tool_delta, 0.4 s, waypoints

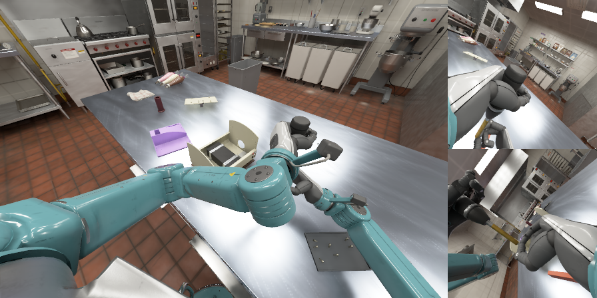R 150 372 252, -98 -17 -12, -12 -2 99, 0, tips 18 40 106, 19 53 107, 6 45 64. L 206 226 274, 91 25 34, 34 4 -94, 0, tips 15 -44 122, 21 -47 125, 5 -41 122. Base. Head 21 45. Camera 528, 0 70 71, 100 0 0

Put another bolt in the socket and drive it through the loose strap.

R500500500t501503498i501497499m500500500 L509500499500500500500t514469482i496535476m500507495 E499500
